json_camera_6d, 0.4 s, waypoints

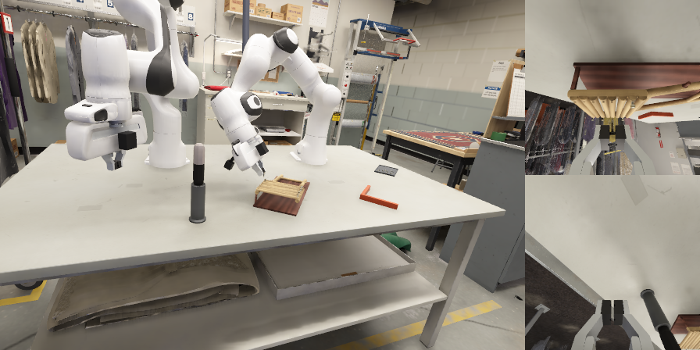R -349 -27 672, -9 94 34, 28 -30 91, 3. L -5 -13 937, 47 87 13, 29 -30 91, 6. Camera 406, 10 -94 -33
{"right": {"position": [-0.349, -0.027, 0.672], "rotation": [-0.954, -0.182, 0.237, 0.284, -0.302, 0.910], "gripper": 0.003}, "left": {"position": [-0.005, -0.013, 0.937], "rotation": [-0.832, 0.392, 0.391, 0.288, -0.297, 0.910], "gripper": 0.006}}

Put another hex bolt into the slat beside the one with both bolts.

{"right": {"position": [-0.349, -0.027, 0.672], "rotation": [-0.954, -0.185, 0.234, 0.282, -0.301, 0.911], "gripper": 0.006}, "left": {"position": [-0.008, 0.004, 0.943], "rotation": [-0.832, 0.391, 0.394, 0.293, -0.295, 0.910], "gripper": 0.004}}
